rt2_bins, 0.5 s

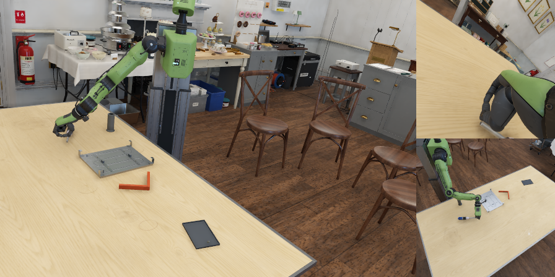R 419 -595 811, -11 -9 -99, 1 -100 9, 0, tips 17 39 106, 19 51 108, 7 44 64, -10 42 57. Base. Camera 2199 -368 1657, -88 26 -40, 22 96 15

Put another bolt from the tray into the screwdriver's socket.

0 124 139 104 136 128 124 255 128 128 128 128 128 128 128 128 128 128 128 128 128 128 128
